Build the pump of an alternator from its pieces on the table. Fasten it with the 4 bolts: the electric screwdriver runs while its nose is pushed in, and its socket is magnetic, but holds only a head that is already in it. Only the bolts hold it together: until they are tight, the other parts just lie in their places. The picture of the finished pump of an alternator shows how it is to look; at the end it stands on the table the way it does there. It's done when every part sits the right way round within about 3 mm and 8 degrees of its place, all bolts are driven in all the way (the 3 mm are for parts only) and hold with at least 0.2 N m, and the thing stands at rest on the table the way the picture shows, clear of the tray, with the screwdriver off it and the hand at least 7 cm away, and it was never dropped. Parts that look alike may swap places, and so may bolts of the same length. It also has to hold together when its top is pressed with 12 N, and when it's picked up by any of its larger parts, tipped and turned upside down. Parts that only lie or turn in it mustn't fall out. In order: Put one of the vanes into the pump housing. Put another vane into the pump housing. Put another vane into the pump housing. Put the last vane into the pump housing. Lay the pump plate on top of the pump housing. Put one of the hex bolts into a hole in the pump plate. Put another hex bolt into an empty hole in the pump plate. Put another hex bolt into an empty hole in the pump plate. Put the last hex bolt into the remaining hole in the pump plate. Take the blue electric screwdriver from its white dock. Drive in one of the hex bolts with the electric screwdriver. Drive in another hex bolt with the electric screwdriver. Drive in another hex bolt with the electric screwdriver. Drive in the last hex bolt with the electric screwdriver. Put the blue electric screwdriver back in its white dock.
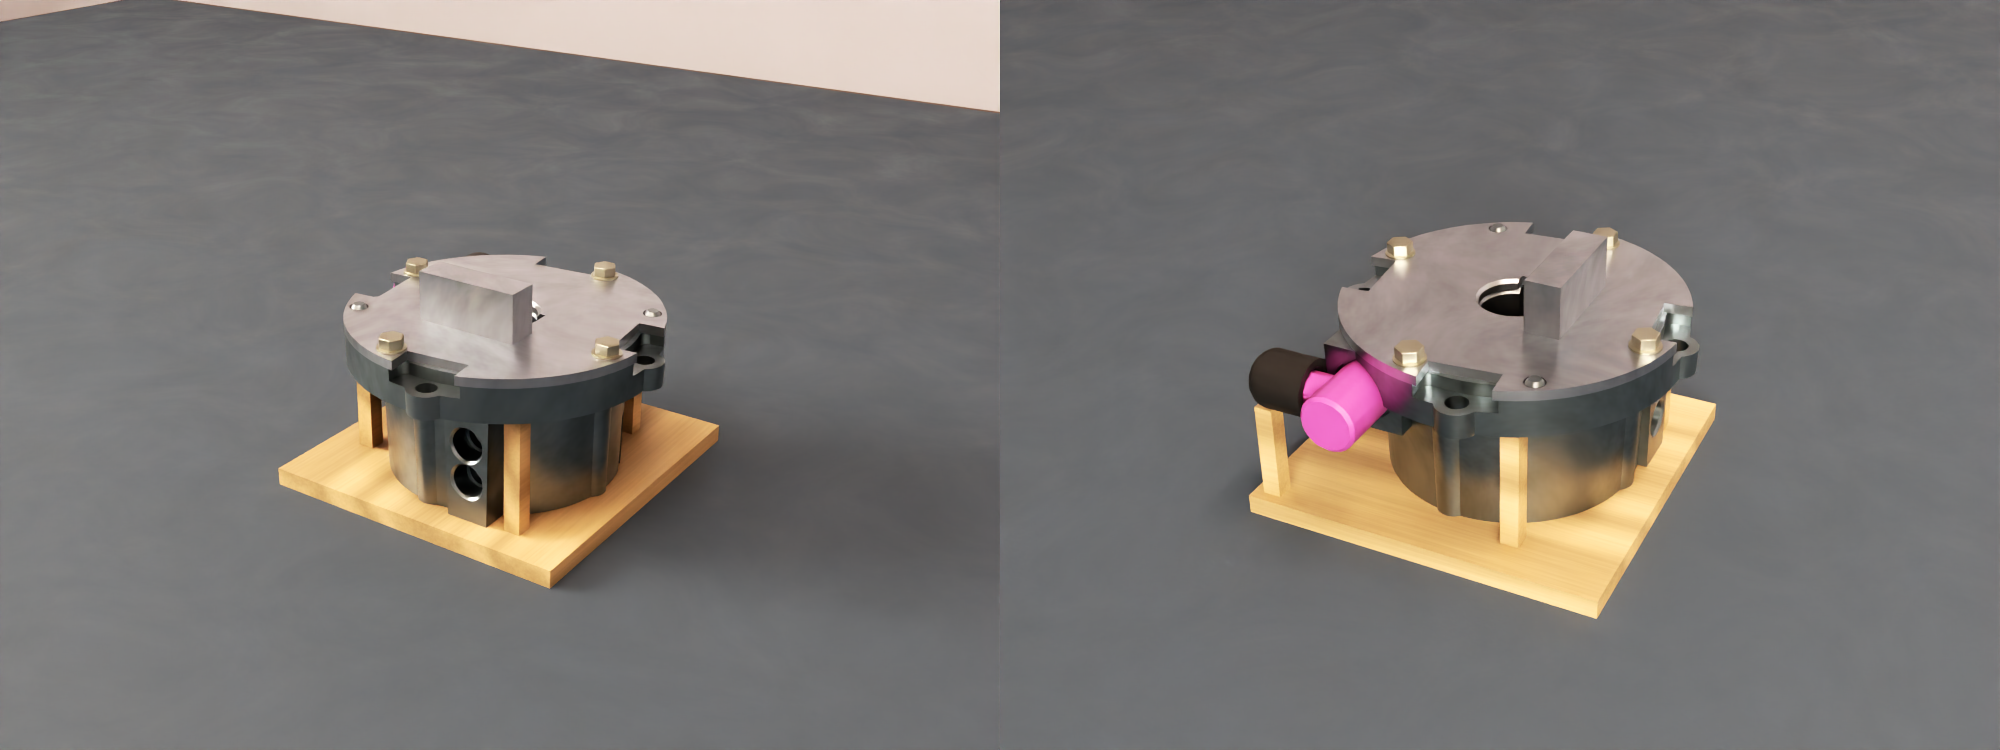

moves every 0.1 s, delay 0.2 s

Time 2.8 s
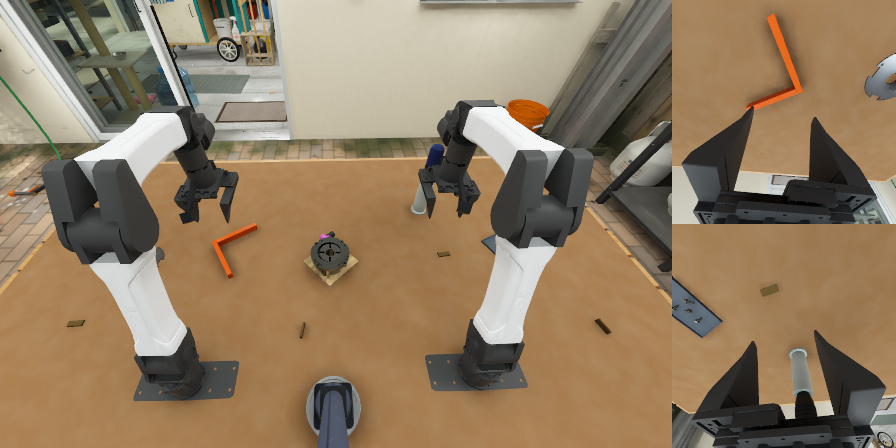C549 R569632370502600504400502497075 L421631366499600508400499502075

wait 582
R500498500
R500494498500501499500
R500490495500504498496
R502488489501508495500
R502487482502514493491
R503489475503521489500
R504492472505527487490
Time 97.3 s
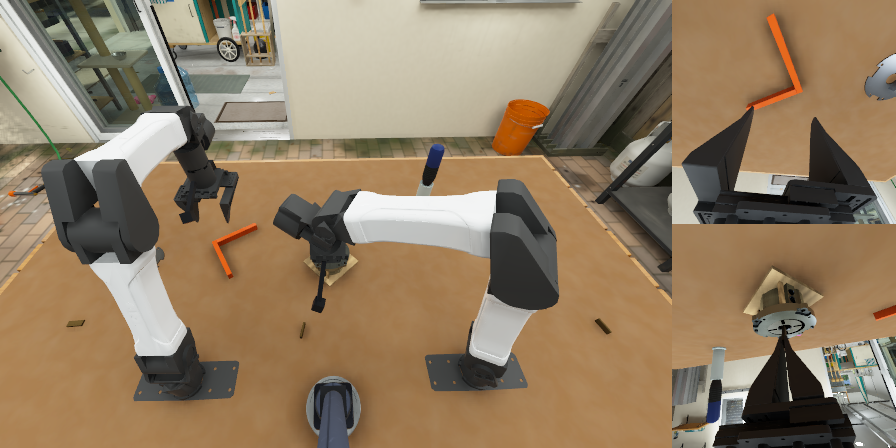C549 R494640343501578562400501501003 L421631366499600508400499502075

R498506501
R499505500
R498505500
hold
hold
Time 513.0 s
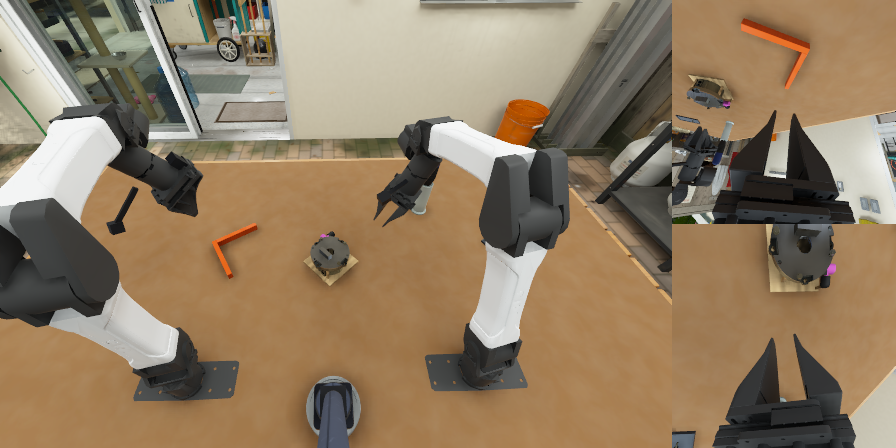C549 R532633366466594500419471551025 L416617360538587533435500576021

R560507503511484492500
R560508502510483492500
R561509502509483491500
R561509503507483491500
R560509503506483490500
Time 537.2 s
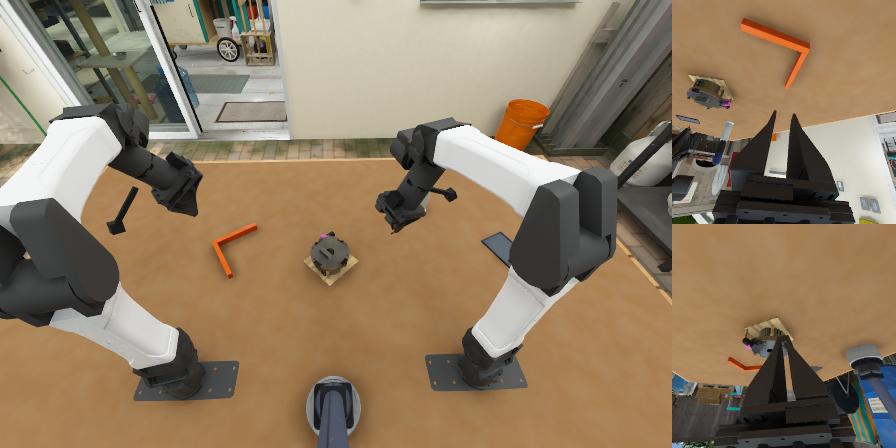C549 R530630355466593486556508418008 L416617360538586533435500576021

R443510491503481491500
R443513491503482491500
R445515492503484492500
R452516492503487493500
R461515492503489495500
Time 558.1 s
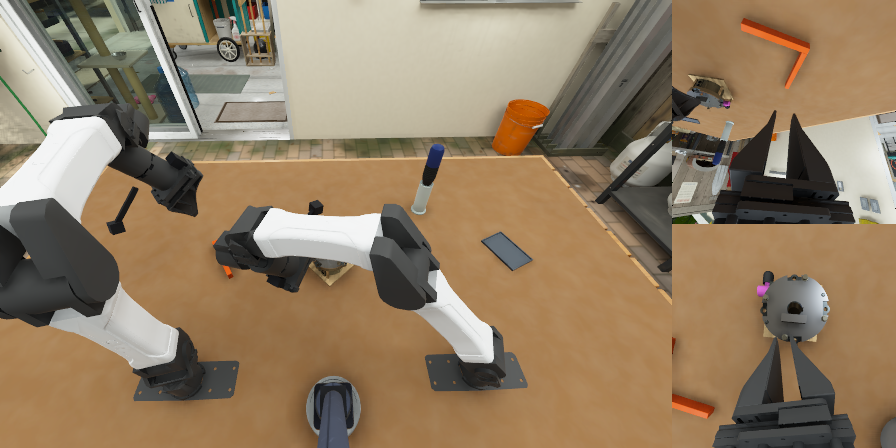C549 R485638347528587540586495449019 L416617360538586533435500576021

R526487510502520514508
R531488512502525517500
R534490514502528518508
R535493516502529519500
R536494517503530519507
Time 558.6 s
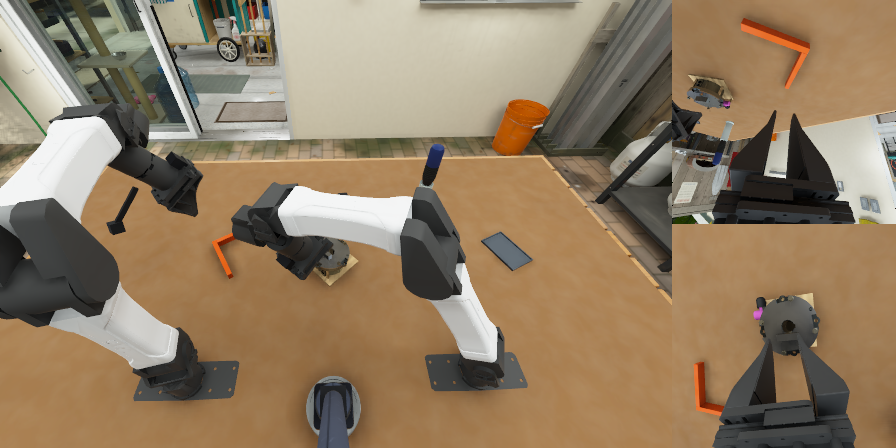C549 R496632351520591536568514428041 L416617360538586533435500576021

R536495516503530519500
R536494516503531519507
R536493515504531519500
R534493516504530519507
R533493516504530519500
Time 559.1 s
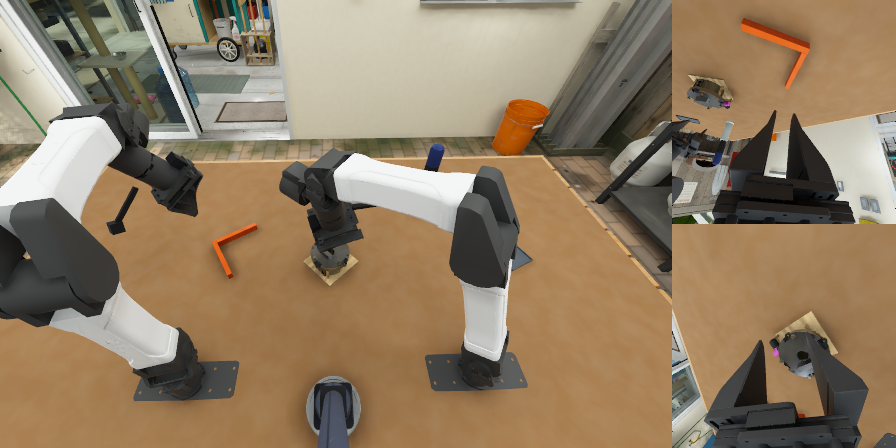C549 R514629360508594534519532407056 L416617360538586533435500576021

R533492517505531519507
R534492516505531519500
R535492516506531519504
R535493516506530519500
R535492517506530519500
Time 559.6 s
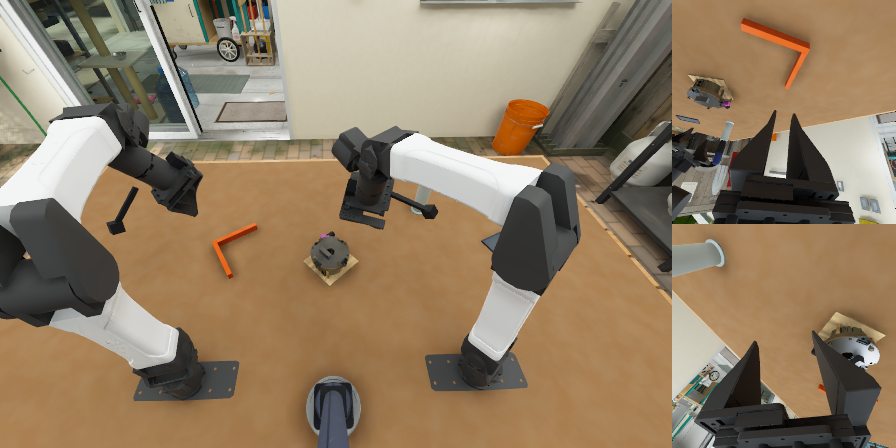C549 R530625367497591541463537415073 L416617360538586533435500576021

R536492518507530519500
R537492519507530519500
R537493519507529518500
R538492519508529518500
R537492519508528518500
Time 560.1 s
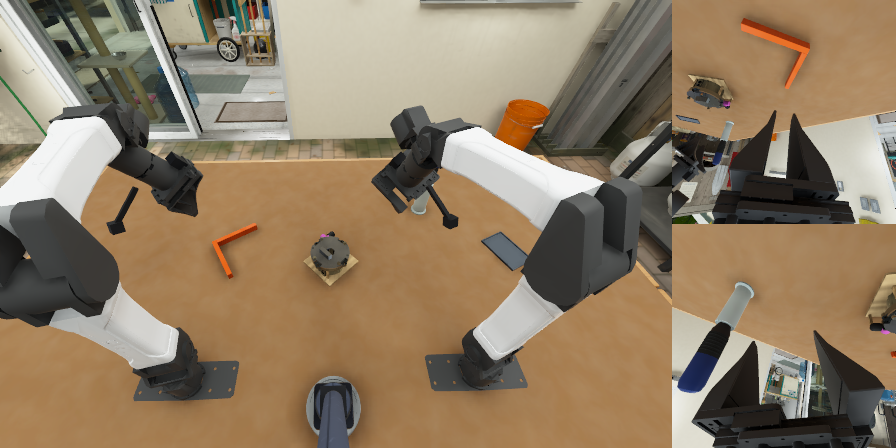C549 R548622375492584553419526447074 L416617360538586533435500576021

R535491520508526517500
R529493520506522515500
R522496520505517512500
R514499517504511508500
R507500514502506505500
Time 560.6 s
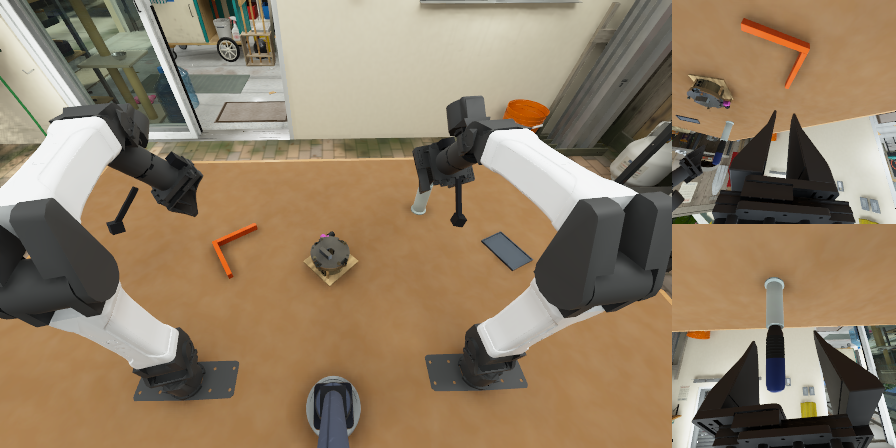C549 R564619384495575565401505487074 L416617360538586533435500576021

R503500510
R501500506501501501500
hold
hold
hold
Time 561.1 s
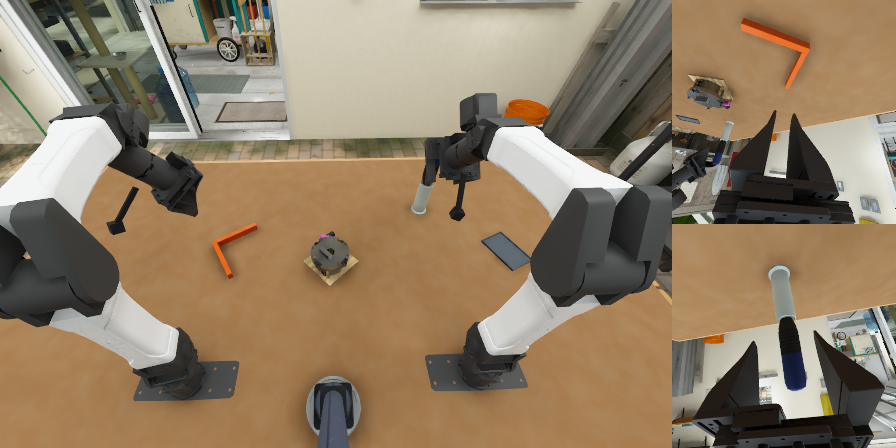C549 R567619389496574567400500494074 L416617360538586533435500576021

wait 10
R499499504
R498500508501500501496
R498500515
R497501523500500500495
R497502528
R497504529500501500497
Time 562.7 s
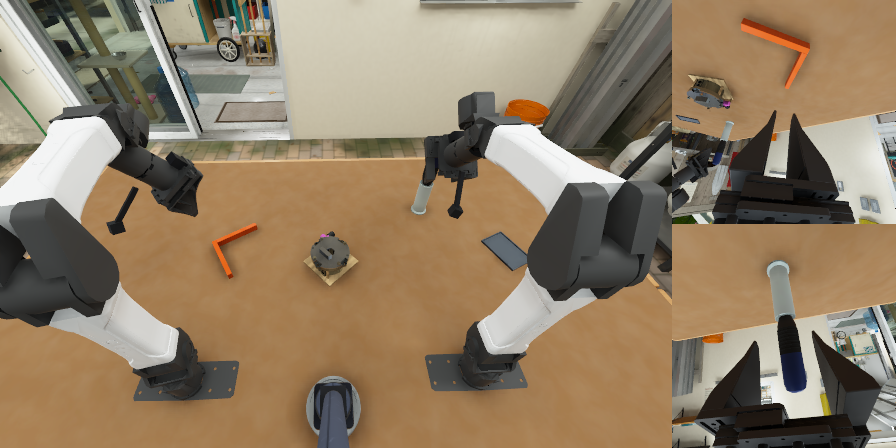C549 R567619393496573568400500494065 L416617360538586533435500576021

R497504526
R498503522499501500490
R499501517
R499501512500500500500
R499501507
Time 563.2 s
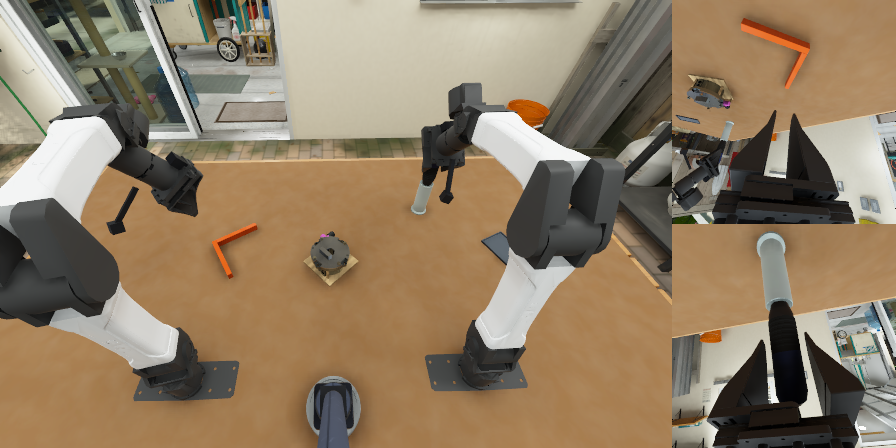C549 R565620405496574568400500494052 L416617360538586533435500576021

hold
hold
R500500501500500500482
hold
R500501501
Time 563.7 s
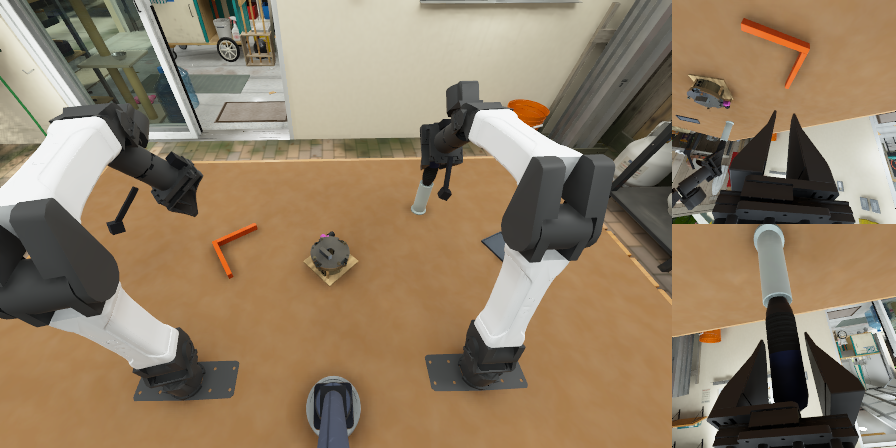C549 R565620406496574568400500494045 L416617360538586533435500576021

R500501501500500500494
R500501501500500500490
R500501501500500500490
R499501501500500500490
hold
hold
hold
hold
hold
hold
hold
R500501501
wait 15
R500500501
R499494504502500500500
R498487508505500500500
R498481509506500501500
R498478508506500501500
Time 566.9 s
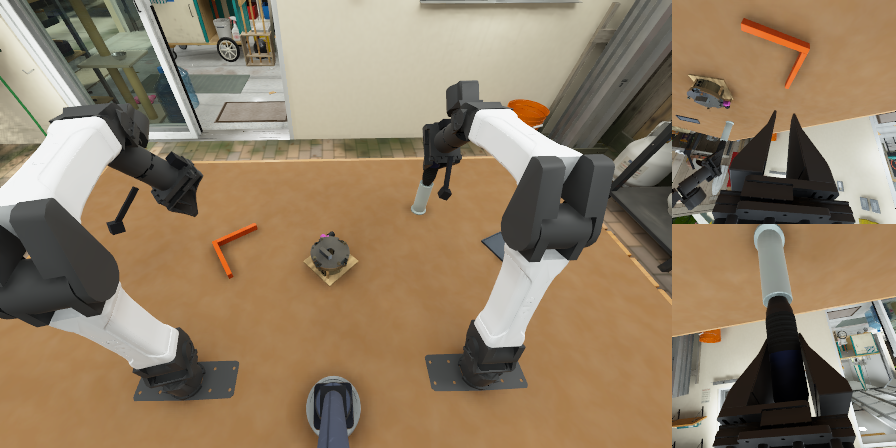C549 R565620407496574568400500494037 L416617360538586533435500576021

R498474507506500500500
R498471507
R499466507507501500500
R501462506
R501458504508501501500
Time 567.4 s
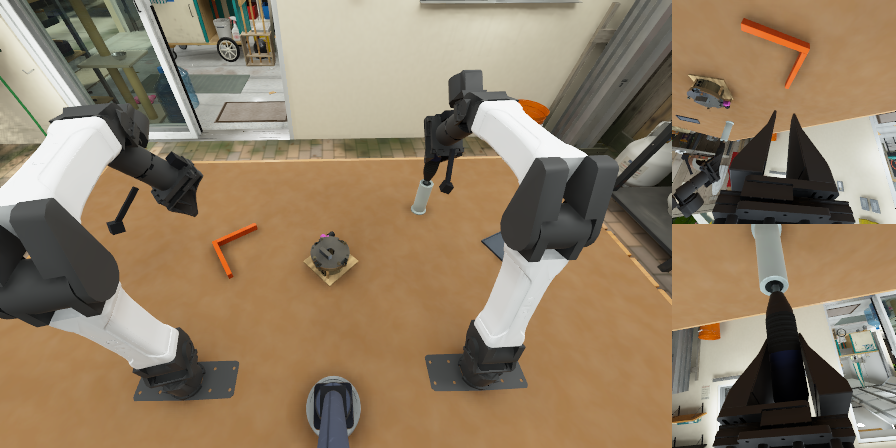C549 R565612407496572569400500494037 L416617360538586533435500576021

R500453502509500501500
R498452499510499501500
R495451497511499501500
R489455492511497501500
R480460486511495501500
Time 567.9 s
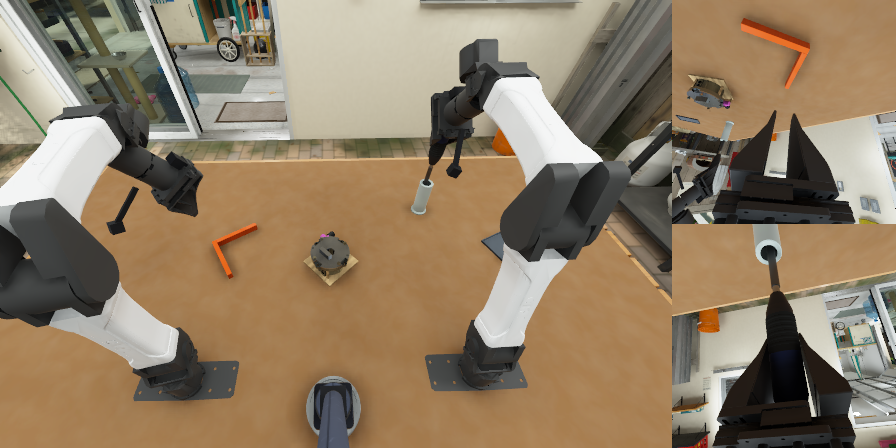C549 R565596405496568573400500494037 L416617360538586533435500576021

R471466479511492502500
R463471474512489502500
R457478471512487502500
R454483471511486502500
R453487470511485503500
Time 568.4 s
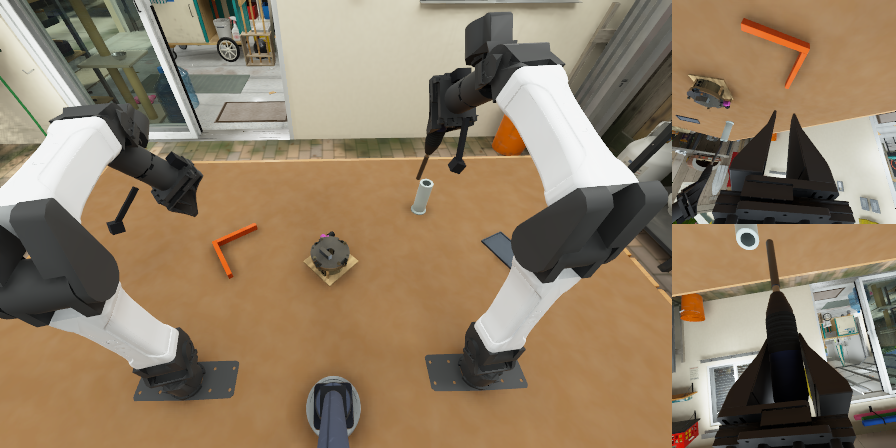C549 R553585393486561578402500483037 L416617360538586533435500576021

R453489470511484503500
R453492470510484503500
R452495471510484504500
R452499471509483504500
R454502472508483504500
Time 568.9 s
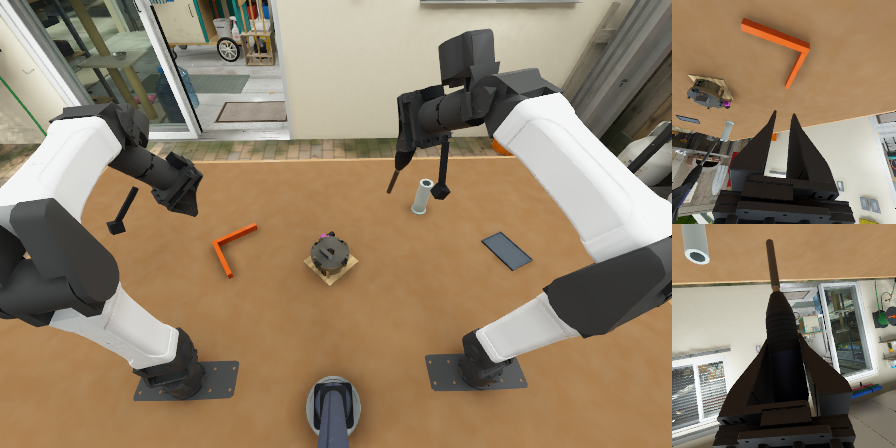C549 R532586374465556575409500458037 L416617360538586533435500576021

R458506475507485503500
R462509478506487503500
R469510485505489503500
R476509492505492504500
R484504499
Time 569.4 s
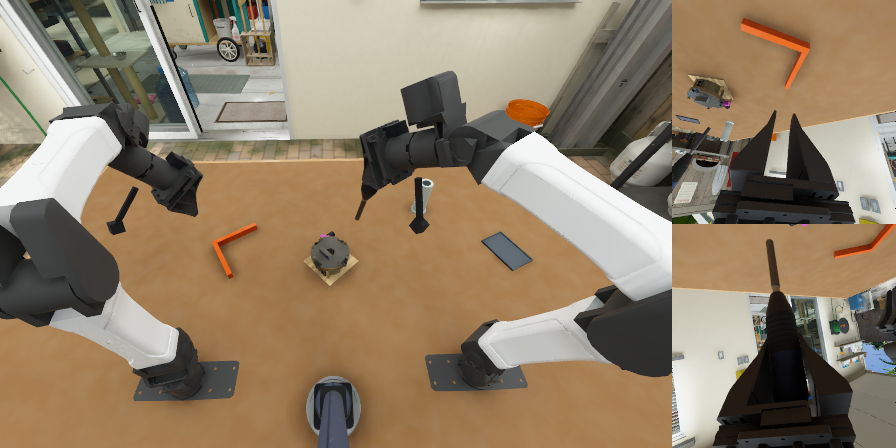C549 R514595358448556565422500437037 L416617360538586533435500576021

R489499503
hold
hold
hold
hold
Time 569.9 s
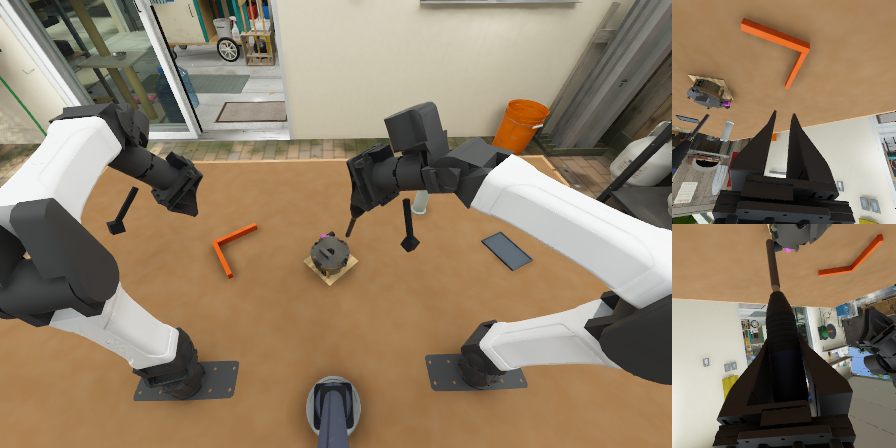C549 R511602355445557561426500433037 L416617360538586533435500576021

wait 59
R493486509
R493487508
R494489507506500504500
R493491505505499504500
R492491504
R491490503505499504500
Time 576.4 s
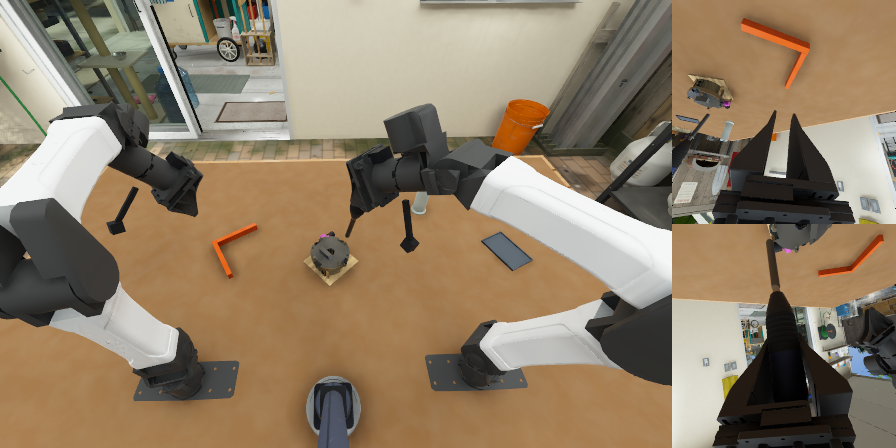C549 R510602355445557561426500433037 L416617360538586533435500576021

R491490503
R491489504505499505500
R492489506505499505500
R492487507
hold
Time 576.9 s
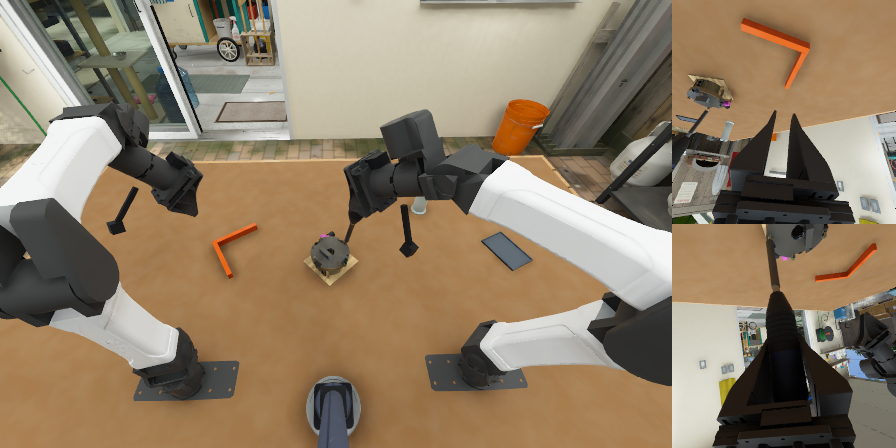C549 R509604353444558560427500432037 L416617360538586533435500576021

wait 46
R493487507
R493489507
R494490508
R493490508
R493489507
R493491507505500504500
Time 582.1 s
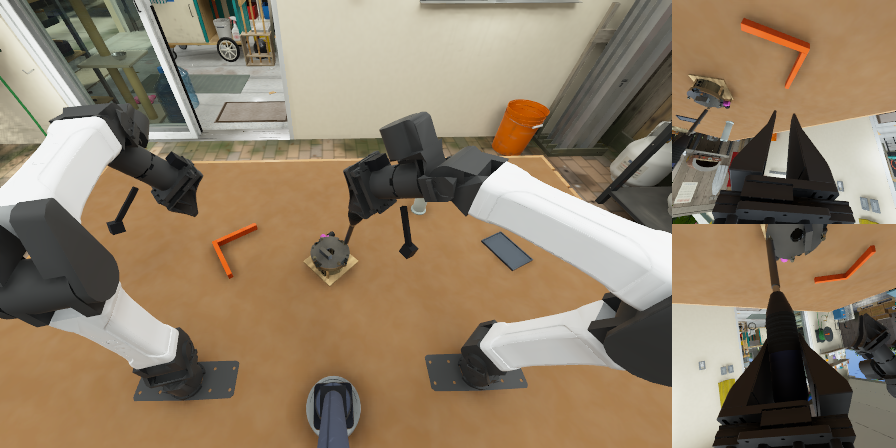C549 R509605353444558559427500431037 L416617360538586533435500576021

R493493507
R493493508504500503500
R494495507503500502500
R495496507501500501500
R495498507499500500500
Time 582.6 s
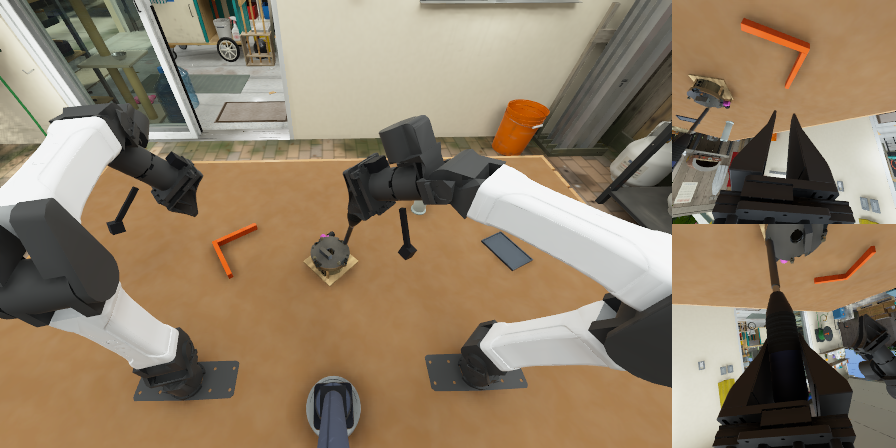C549 R509606353444558559427500431037 L416617360538586533435500576021

R494499508497500497500
R492500509495500495500
R492501510492500494500
R492503511491500493500
R493504509491500492500
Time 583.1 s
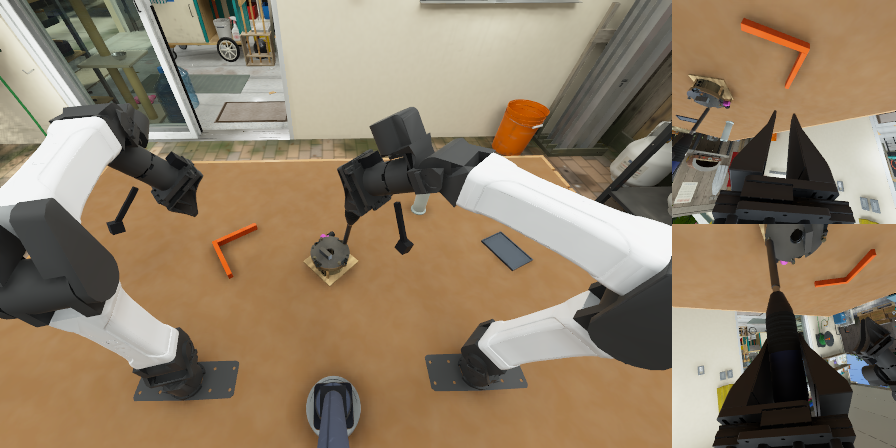C549 R507606356447564556427500431037 L416617360538586533435500576021

R496506506491500492500
R500507501493501494500
R504509496494501495500
R506509493
R507511492495500496500
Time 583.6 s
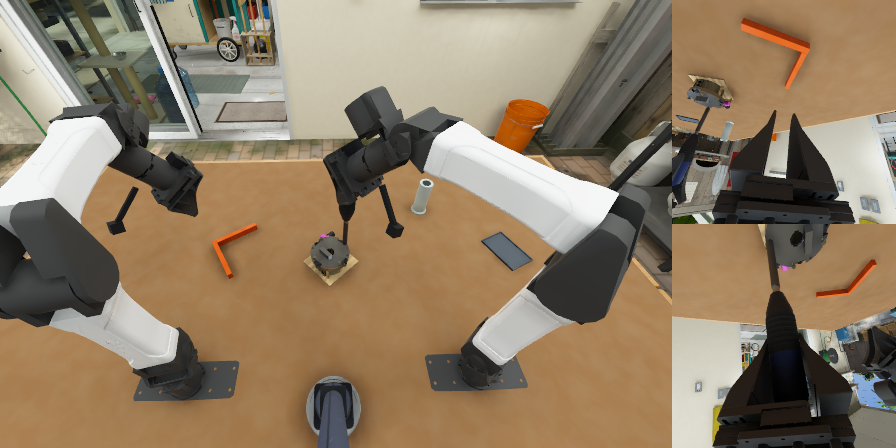C549 R503606359453573549427499431037 L416617360538586533435500576021

hold
R506510492
R506511492
R506512492
hold
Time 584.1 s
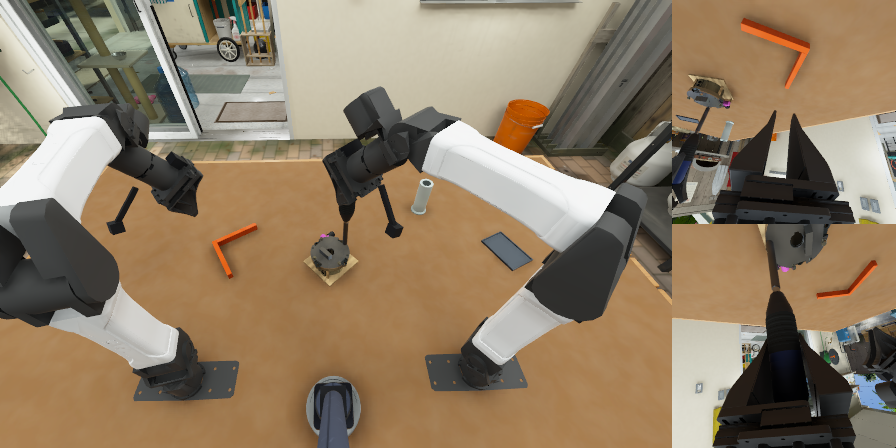C549 R503606359453573549427499432037 L416617360538586533435500576021

R507511493
hold
R507511492
hold
R507511492
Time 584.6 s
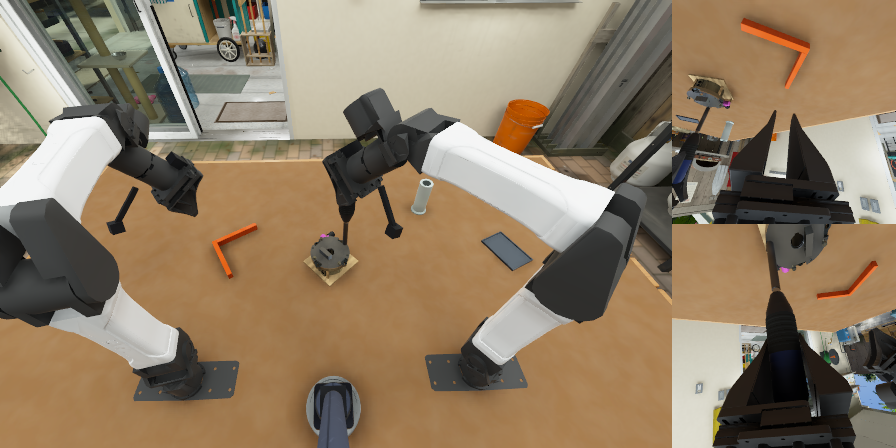C549 R503607360453573549427499432037 L416617360538586533435500576021

hold
R506511492
hold
R506512493
hold
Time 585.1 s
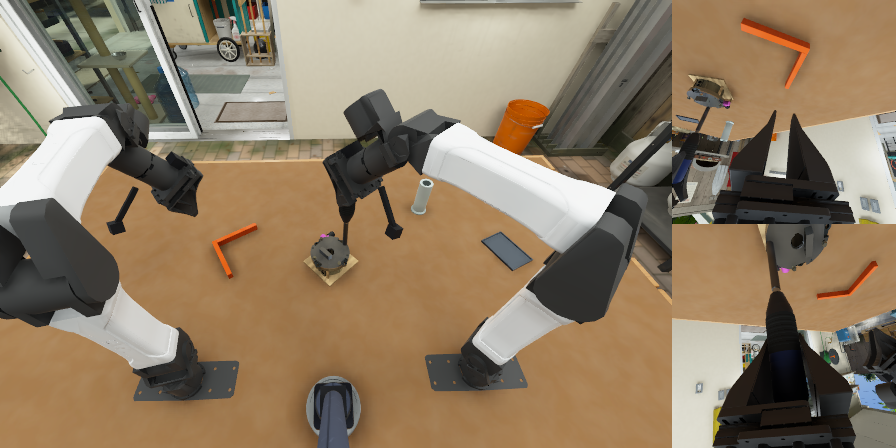C549 R504607359453573549427499432037 L416617360538586533435500576021

hold
hold
R506512492
hold
hold
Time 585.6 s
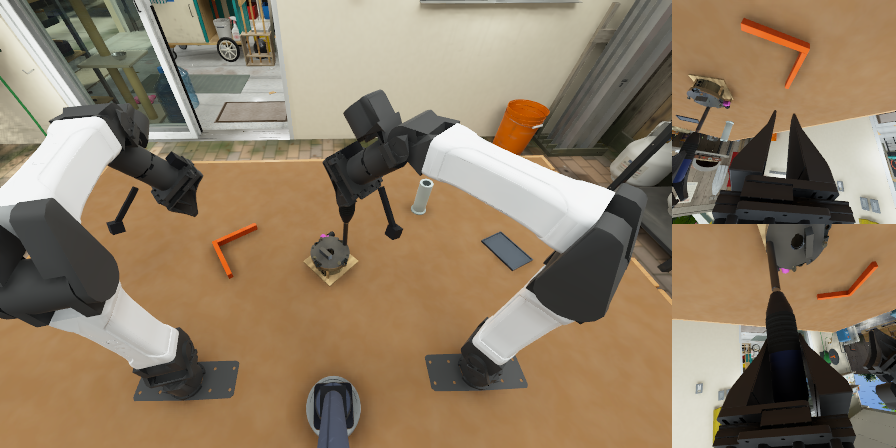C549 R504608359453573549427499432037 L416617360538586533435500576021

R506512493
hold
hold
hold
R506512493
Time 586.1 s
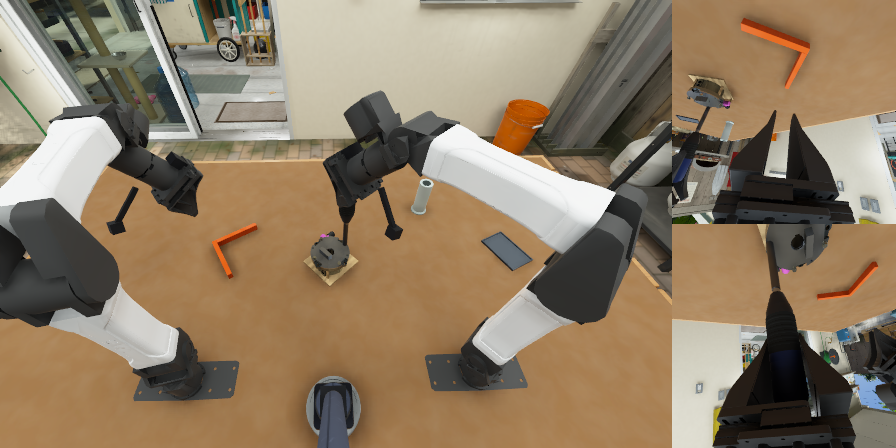C549 R504608359453573549427499432037 L416617360538586533435500576021

R506512492
R507512492495500495500
R507513492
hold
hold
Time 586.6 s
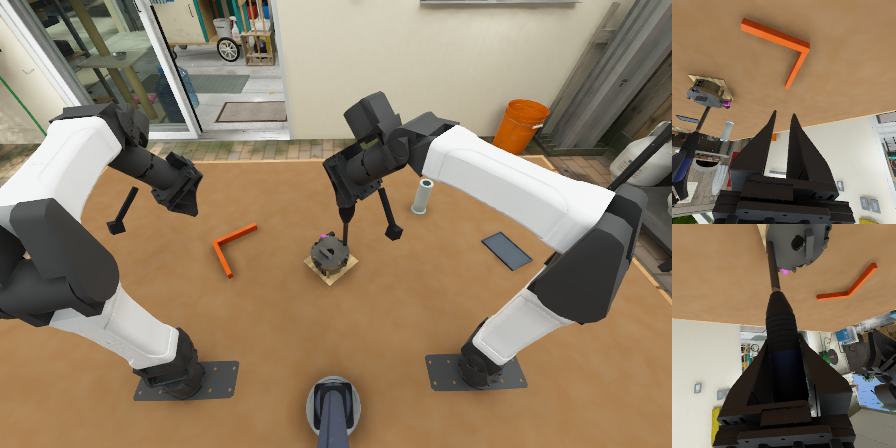C549 R503608359452573549428500431037 L416617360538586533435500576021

hold
hold
hold
hold
hold
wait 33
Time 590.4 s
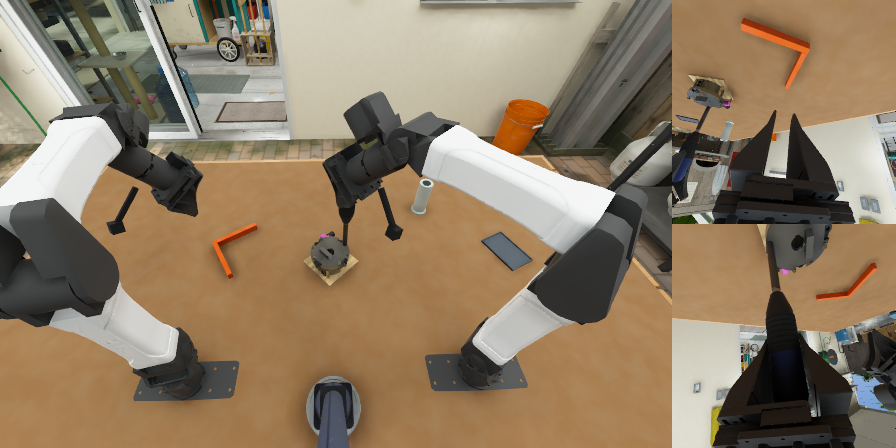C549 R503608359452573549428500431037 L416617360538586533435500576021

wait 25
R505508495496501497500
R500498502500501501500
R496491505503501503500
R496490505503500503500
R496490505
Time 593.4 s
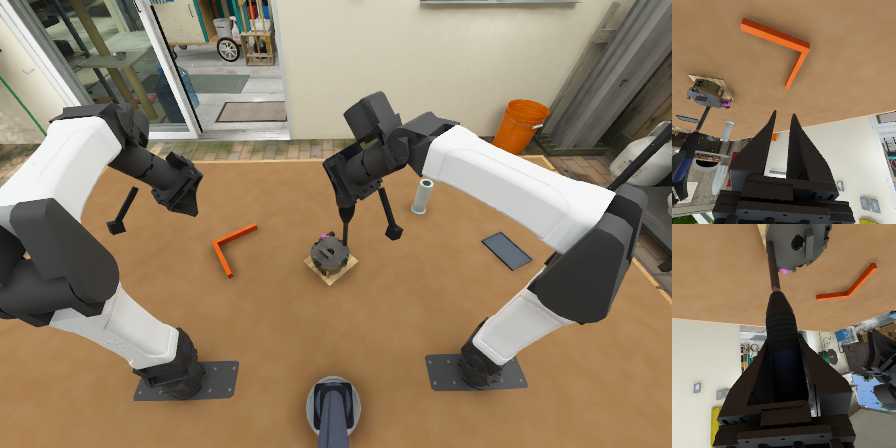C549 R503608359452573549428500431037 L416617360538586533435500576021

R495490505
R494486505504500503500
R494481503
R492478500506498505500 L500500500
R487477495507496507500
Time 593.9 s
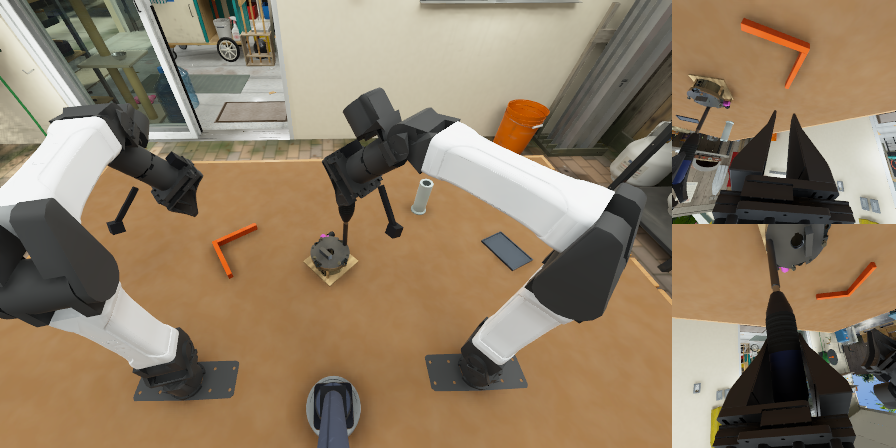C549 R503606359453573549428500431037 L416617360538586533435500576021

R481479490509495510500
R476483484511493512500
R473487481512492513500
R475489482511491513500
R477491485510493512500
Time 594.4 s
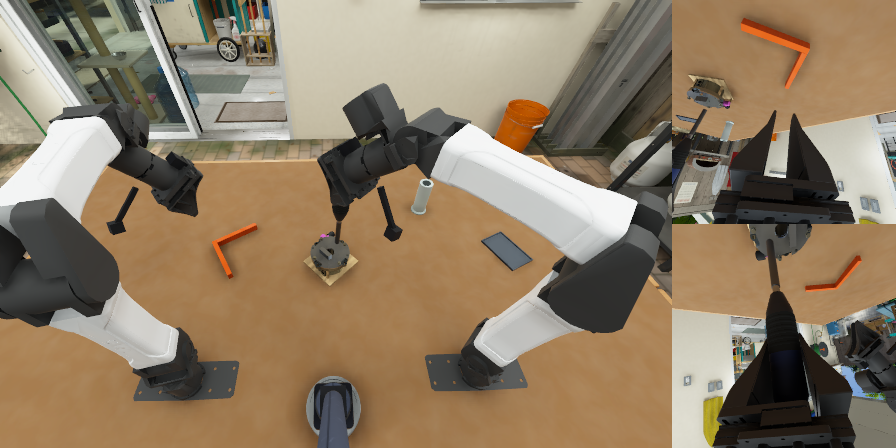C549 R498601352443566550434500425037 L416617360538586533435500576021

R481491489508494510500
R484491493506496508500
R486490498505497507500
R488490501
hold
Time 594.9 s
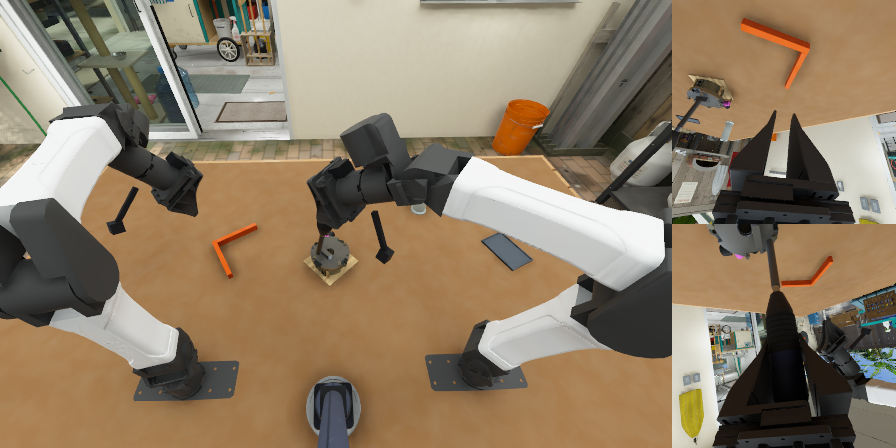C549 R492603344433558547442499418037 L416617360538586533435500576021

R491487505
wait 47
R491486506
R491488507
R491489507
R491489507
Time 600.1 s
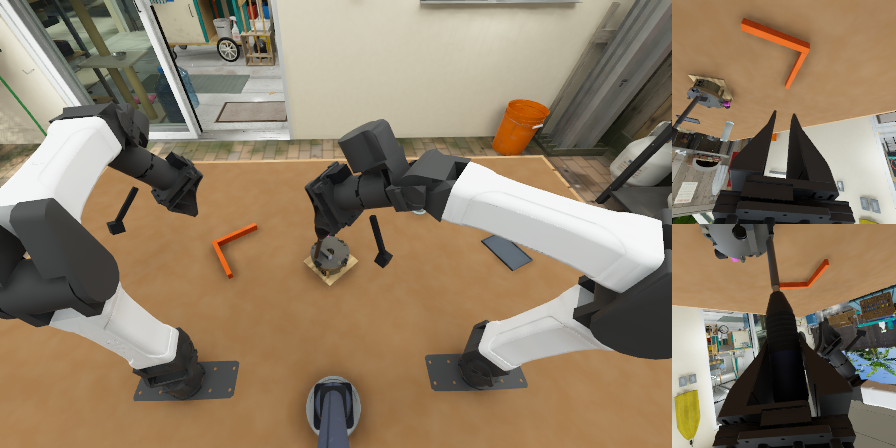C549 R491604343433558546443499418037 L416617360538586533435500576021

R491490507
R492492507504500505500
R492494507503500504500
R492494506503500504500
R493496506502500502500
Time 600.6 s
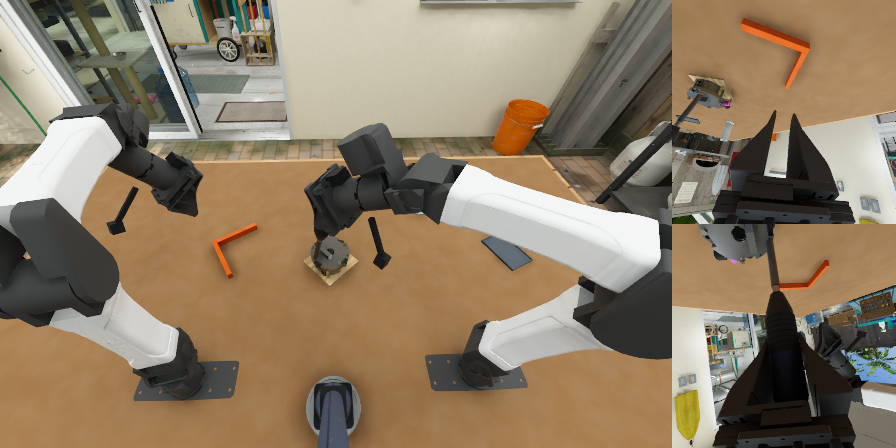C549 R491606343433558546443499418037 L416617360538586533435500576021

R494498506501500501500
R492499506499500499500
R491499507497500496500
R489500509495500493500
R488502509493500492500
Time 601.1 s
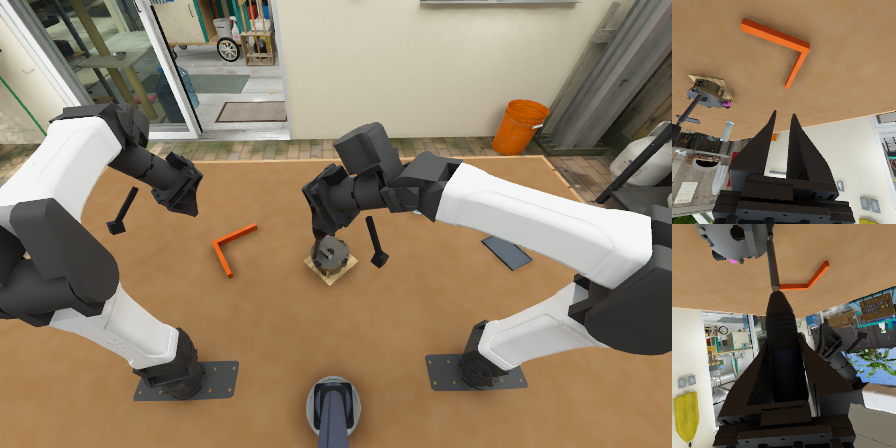C549 R489606344434560545443499418037 L416617360538586533435500576021

R489504509492501491500
R491504507492501491500
R495505505494501493500
R501507501495500495500
R505508498496500496500
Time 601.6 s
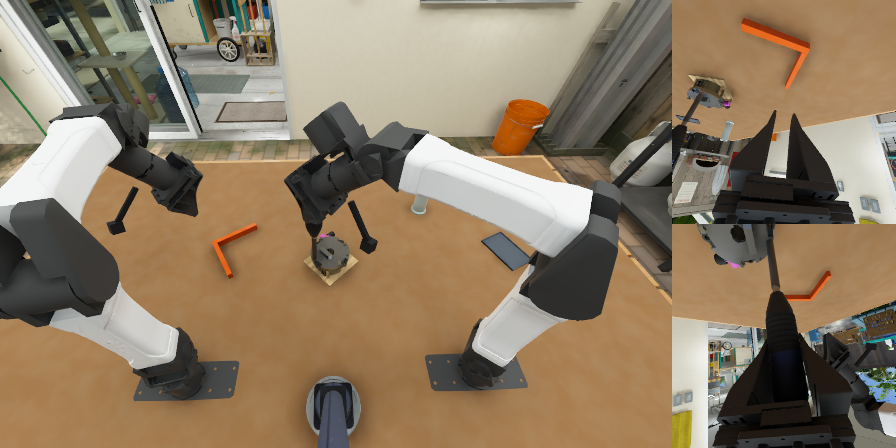C549 R484606348443572539443499418037 L416617360538586533435500576021

R507510496496501495500
R507511495
R506512494496500495500
R506512494
R506513494
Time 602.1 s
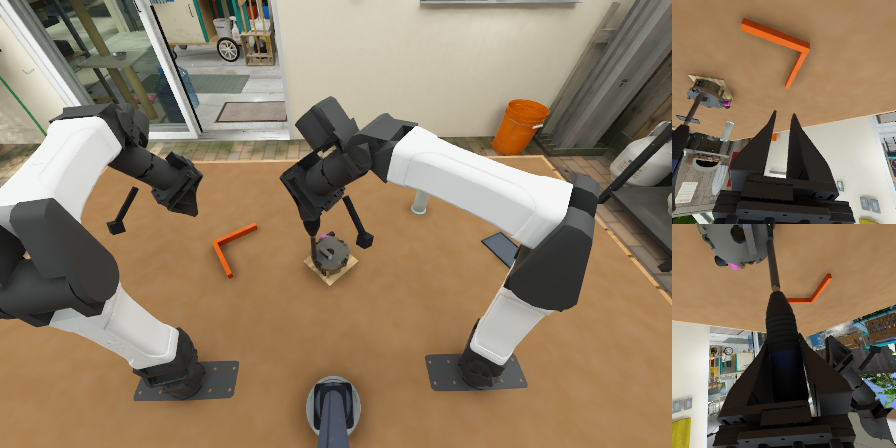C549 R484607348444573538442498419037 L416617360538586533435500576021

hold
hold
R508511495
hold
R507511494
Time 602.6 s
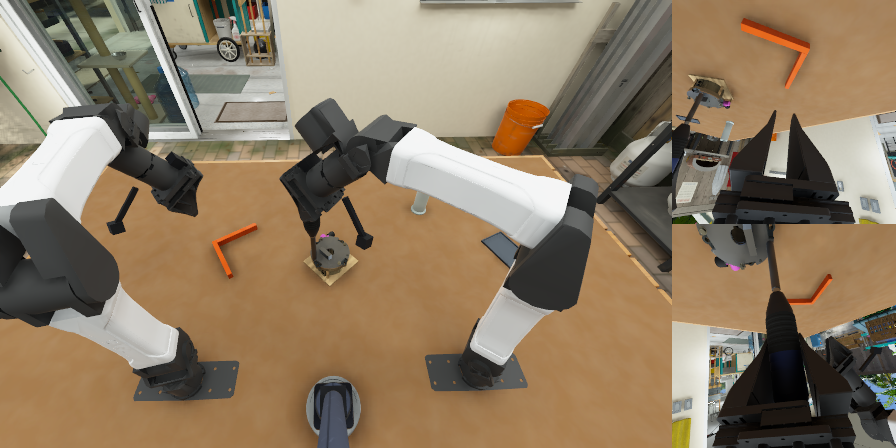C549 R484607348444573538442498418037 L416617360538586533435500576021

R507511494
hold
hold
hold
R507511495
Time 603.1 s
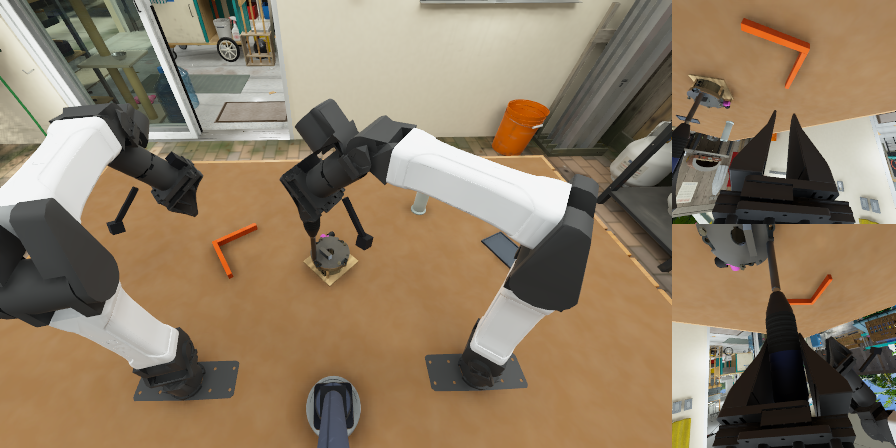C549 R484607348444573538442498418037 L416617360538586533435500576021

R507512495
R507512494
hold
R508512495
hold
